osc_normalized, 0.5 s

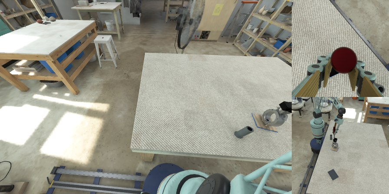R 542 -520 336, -23 -30 -93, -80 60 0, 34. Base. Head 12 50. Camera 55 226 686, 63 13 -77, 21 -98 0

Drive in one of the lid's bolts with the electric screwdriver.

[0.000, 0.001, -0.008, 0.000, 0.000, 0.000, 0.77, 0.000, 0.000, 0.000, 0.000, 0.000]
